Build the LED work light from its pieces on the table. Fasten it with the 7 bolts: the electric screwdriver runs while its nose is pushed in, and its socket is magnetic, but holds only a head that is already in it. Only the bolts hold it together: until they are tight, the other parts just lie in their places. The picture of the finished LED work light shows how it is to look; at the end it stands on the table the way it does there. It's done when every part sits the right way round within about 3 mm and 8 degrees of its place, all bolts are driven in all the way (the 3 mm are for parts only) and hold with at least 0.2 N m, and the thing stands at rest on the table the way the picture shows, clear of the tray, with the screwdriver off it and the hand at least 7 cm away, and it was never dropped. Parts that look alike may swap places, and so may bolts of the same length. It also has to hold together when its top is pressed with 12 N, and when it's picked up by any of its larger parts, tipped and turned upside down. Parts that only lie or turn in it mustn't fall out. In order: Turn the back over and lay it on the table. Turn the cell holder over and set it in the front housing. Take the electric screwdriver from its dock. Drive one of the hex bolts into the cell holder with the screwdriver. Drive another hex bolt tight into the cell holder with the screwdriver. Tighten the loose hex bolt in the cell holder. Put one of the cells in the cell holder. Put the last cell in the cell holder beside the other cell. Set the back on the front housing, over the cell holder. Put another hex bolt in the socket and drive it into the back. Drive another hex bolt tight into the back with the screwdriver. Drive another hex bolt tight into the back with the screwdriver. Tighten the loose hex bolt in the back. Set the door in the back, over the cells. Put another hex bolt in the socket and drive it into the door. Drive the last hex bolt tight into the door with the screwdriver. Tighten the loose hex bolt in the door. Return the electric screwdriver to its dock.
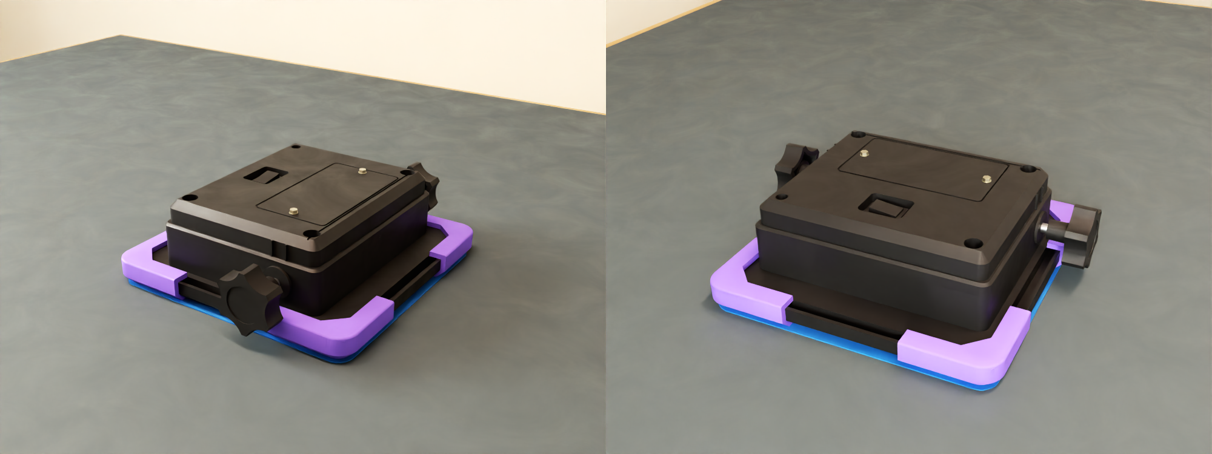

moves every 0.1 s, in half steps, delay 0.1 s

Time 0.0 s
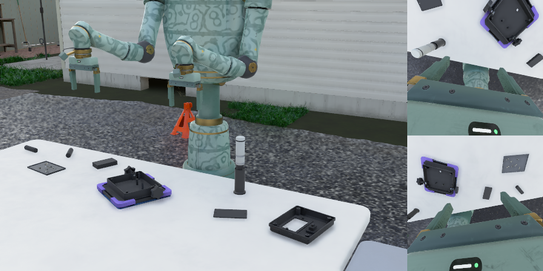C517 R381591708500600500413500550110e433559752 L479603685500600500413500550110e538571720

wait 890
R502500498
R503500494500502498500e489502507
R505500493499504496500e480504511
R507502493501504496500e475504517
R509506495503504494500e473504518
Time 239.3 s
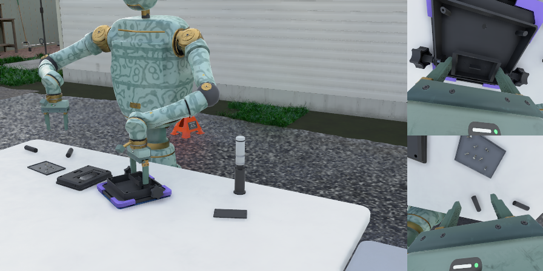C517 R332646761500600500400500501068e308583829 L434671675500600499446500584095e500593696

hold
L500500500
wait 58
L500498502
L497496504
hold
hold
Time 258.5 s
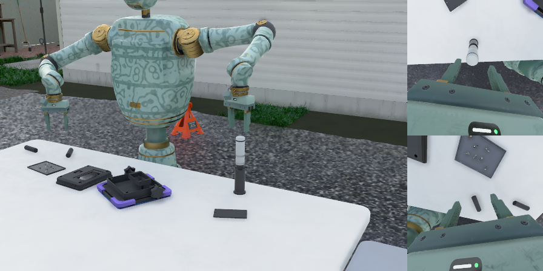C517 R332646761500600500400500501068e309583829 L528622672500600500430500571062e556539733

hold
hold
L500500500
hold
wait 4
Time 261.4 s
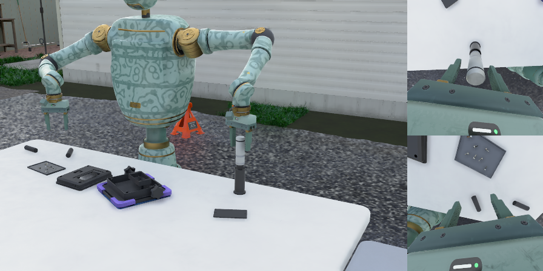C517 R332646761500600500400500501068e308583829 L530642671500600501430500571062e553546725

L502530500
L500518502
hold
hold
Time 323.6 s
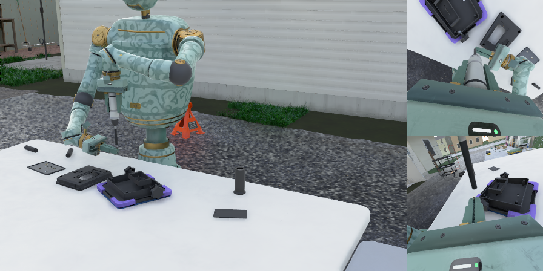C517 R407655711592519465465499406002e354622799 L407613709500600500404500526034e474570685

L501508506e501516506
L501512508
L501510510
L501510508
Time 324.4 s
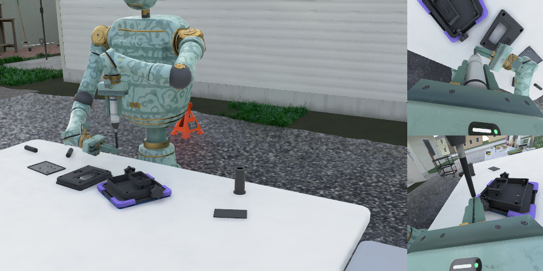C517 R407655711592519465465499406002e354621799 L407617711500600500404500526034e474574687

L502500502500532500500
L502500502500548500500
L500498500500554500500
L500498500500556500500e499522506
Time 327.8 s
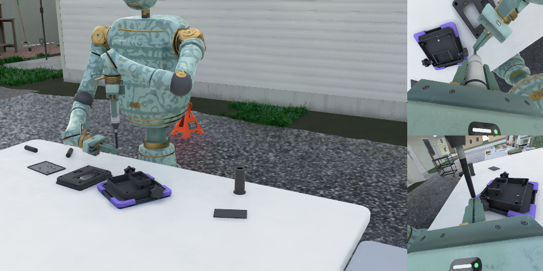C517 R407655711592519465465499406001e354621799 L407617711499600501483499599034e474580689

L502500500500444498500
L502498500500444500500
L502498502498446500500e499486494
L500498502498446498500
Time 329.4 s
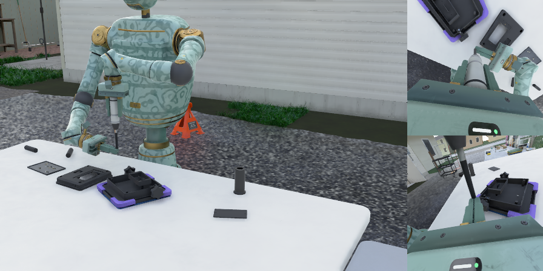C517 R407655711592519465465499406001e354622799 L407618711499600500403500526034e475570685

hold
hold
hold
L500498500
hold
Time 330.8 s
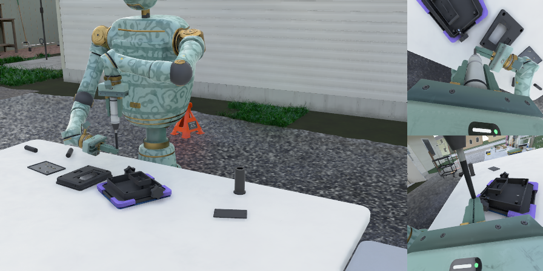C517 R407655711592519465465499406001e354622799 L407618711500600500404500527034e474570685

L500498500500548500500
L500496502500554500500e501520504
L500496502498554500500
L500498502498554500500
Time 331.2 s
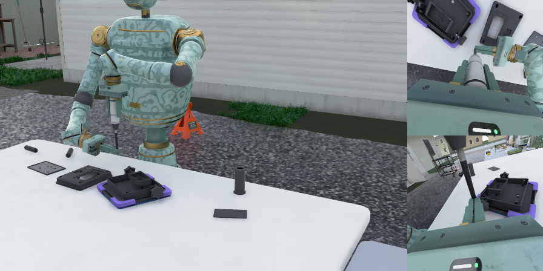C517 R407655711592519465465499406002e354622799 L407618711500600500418500557034e474574686

L502498500500554500500
L502498500500554500500
L502498500500554500500e499518506
L500496500498554500500
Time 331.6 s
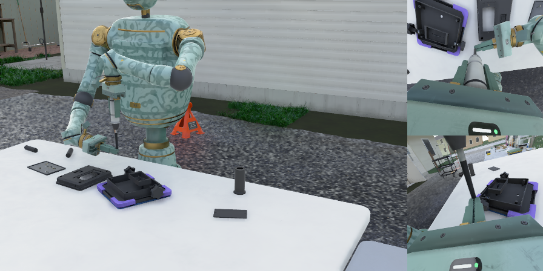C517 R407655711592519465465499406002e354622799 L407618711500600500447500585034e474577687

L500498500498554500500
L502498500500554500500
L502498500500556500500e499520508
L502498502498554500500
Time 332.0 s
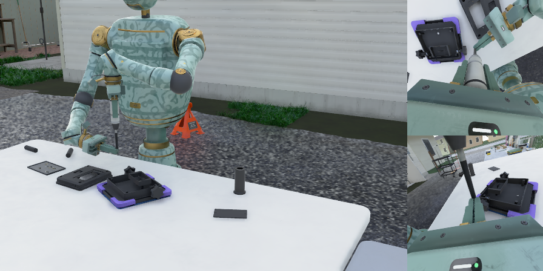C517 R407655711592519465465499406002e354622799 L407618711499600500484500599034e474581689

L500498502498536500500
L500498502500500500500
L500498500500480500500
L500498500500484500500
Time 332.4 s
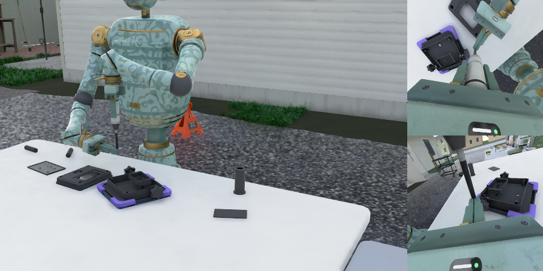C517 R407655711592519465465499406001e354622799 L407618711499600500500500600034e474581689

hold
hold
hold
hold
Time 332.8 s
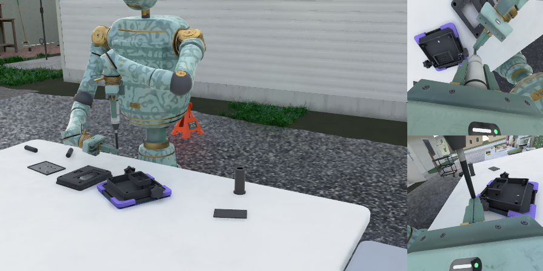C517 R407655711592519465465500406000e354622799 L407618711500600500495500600034e474581689

hold
hold
hold
hold
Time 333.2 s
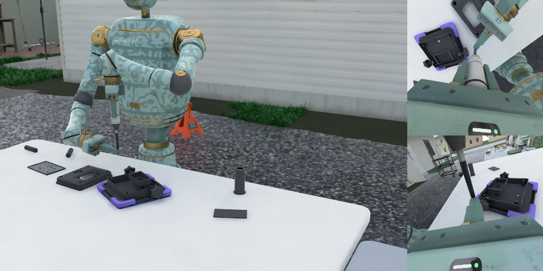C517 R407655711592519465465499406000e354622799 L407618711500600500495500600034e474580689

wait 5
L500498500
L500498500500500500500
hold
hold
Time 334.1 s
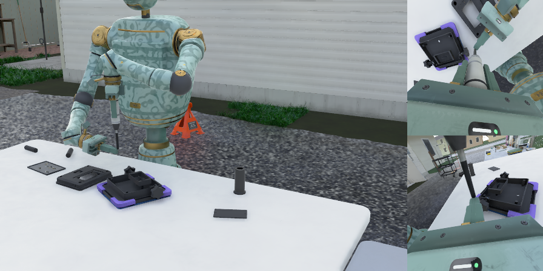C517 R407655711592519465465499406000e354622799 L407618711501600500495500600034e474580689

hold
L502496502
hold
hold
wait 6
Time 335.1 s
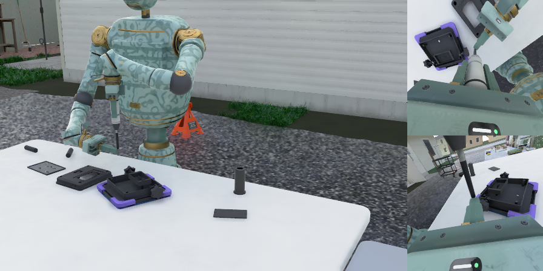C517 R407655711592519465465499406000e354622799 L407618711500600500495500600034e474580689

hold
hold
hold
hold
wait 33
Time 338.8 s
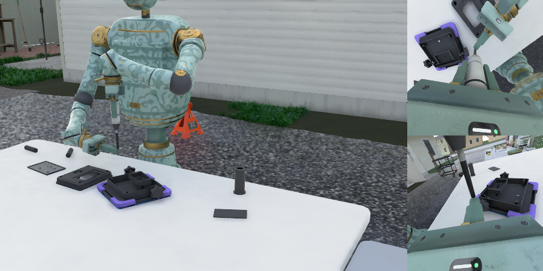C517 R407655711592519465465499406000e354622799 L407618711500600500495500600034e474580689

hold
hold
hold
hold
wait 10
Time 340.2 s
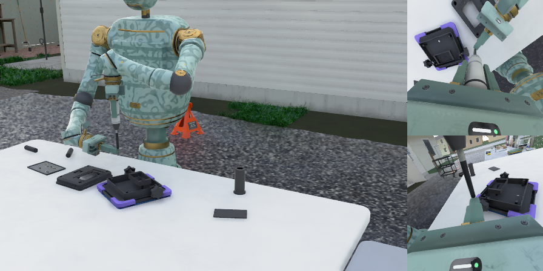C517 R407655711592519465465499406000e354622799 L407618711500600500495500600034e474580689

hold
hold
hold
hold
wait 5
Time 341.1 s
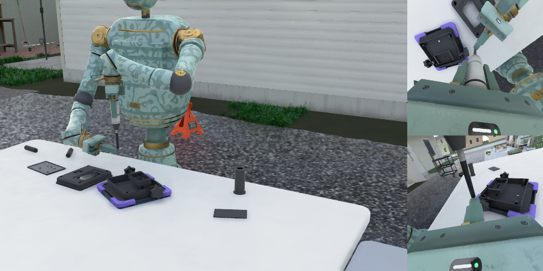C517 R407655711592519465465499406000e354622799 L407618711500600500495500600034e474580689

hold
hold
hold
hold
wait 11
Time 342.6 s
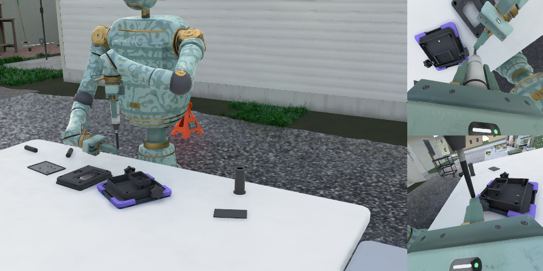C517 R407655711592519465465499406000e354622799 L407618711500600500495500600034e474580689

hold
hold
hold
hold
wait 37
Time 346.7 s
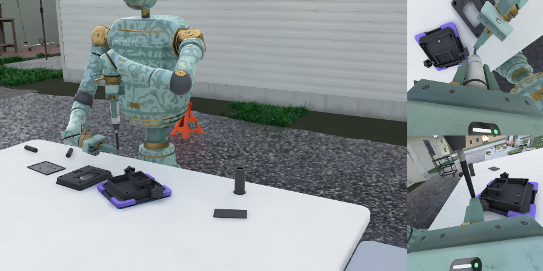C517 R407655711592519465465499406000e354622799 L407618711500600500495500600034e474580689

hold
hold
hold
hold
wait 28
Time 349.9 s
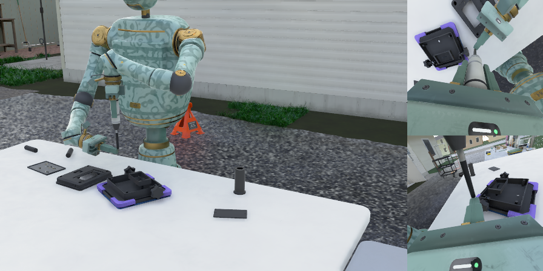C517 R407655711592519465465499406000e354622799 L407618711500600500495500600034e474580689

hold
hold
hold
hold
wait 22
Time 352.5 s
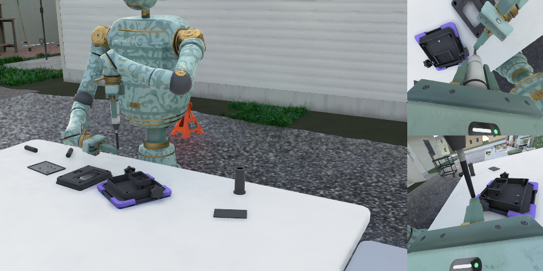C517 R407655711592519465465499406000e354622799 L407618711500600500495500600034e474580689

hold
hold
hold
hold
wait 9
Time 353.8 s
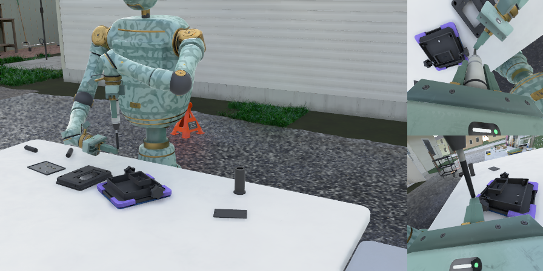C517 R407655711592519465465499406000e354622799 L407618711500600500495500600034e474580689

hold
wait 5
R500500502500500500514
R491500505500500500506
R479500507500500500505
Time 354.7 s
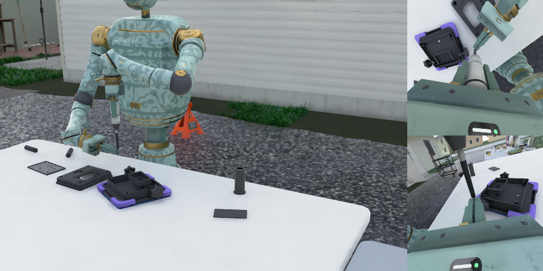C517 R406655711592519465465499406006e354622799 L407618711500600500495500600034e474580689

R466500511
R460502515500500500504
R462502515
R470502512
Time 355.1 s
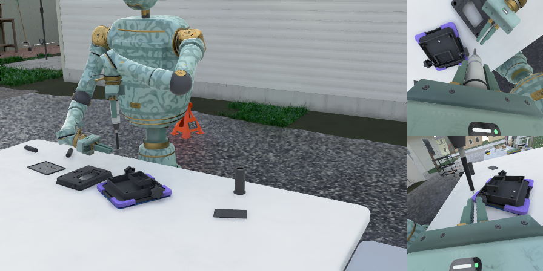C517 R399656714592519465465500406008e350621801 L407618711500600500495500600034e474580689

R483502508
R494500503
hold
hold
hold
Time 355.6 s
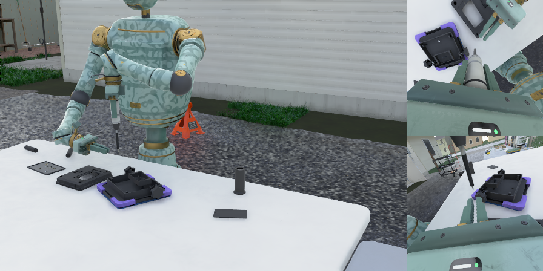C517 R396656715592519465465500406008e349621802 L407618711500600500495500600034e474580689

hold
hold
hold
hold
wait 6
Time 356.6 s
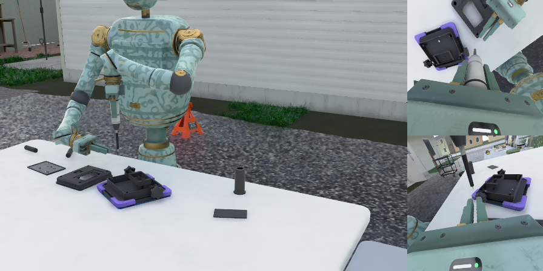C517 R396656715592519465465500406008e349621802 L407618711500600500495500600034e474580689

hold
hold
hold
hold
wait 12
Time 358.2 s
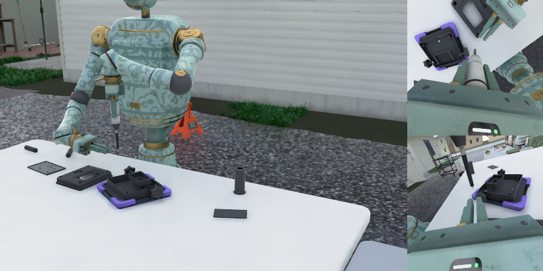C517 R396656715592519465465500406008e349621802 L407618711500600500495500600034e474580689

hold
hold
hold
hold
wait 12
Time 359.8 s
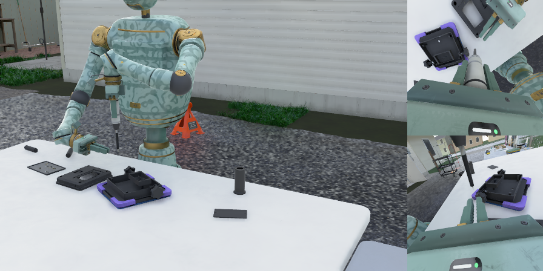C517 R396656715592519465465500406008e349621802 L407618711500600500495500600034e474580689

hold
hold
hold
hold
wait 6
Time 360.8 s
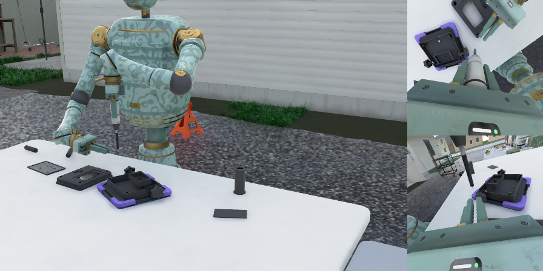C517 R396656715592519465465500406008e349621802 L407618711500600500495500600034e474580689

hold
hold
hold
hold
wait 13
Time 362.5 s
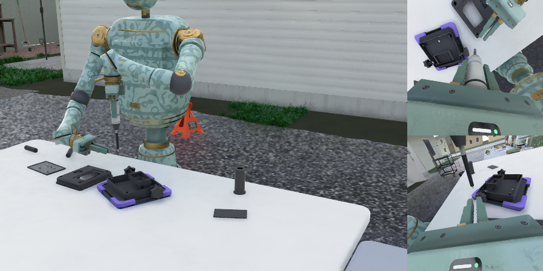C517 R396656715592519465465500406008e349621802 L407618711500600500495500600034e474580689

hold
hold
hold
hold
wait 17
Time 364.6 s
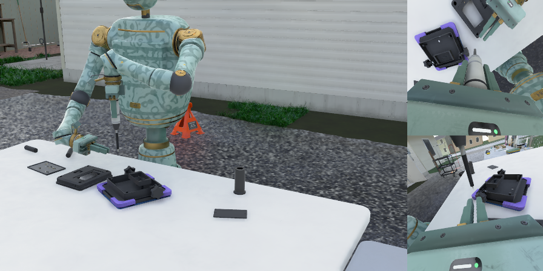C517 R396656715592519465465500406008e349621802 L407618711500600500495500600034e474580689

hold
hold
hold
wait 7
R492502503501502504500 L503492496500498500500
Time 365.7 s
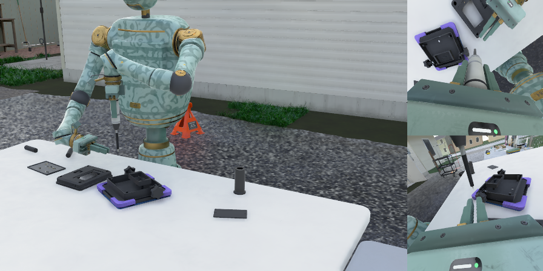C517 R396656715592519465465500406008e349621802 L407618711500600500495500600034e474580689

R477506507507504511500 L505482491500494500500
R452512511515506522500 L518478470500486500500
R425518516524510534500 L538486445500474500500
R408522520527514540500 L553496425500464500500e571494496
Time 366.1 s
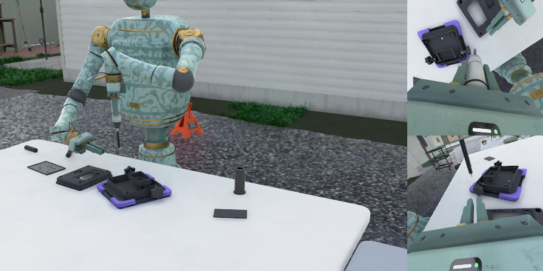C517 R387659717586536464460503408008e341618806 L411615705500600500485500599034e479577687

R398520522530514545500 L562498418500458500500
R393522526532514547500 L564498418498456500500
R391522529532514547500 L564498418498456500500
R393520530530514547500 L562498420500458500500e560494506
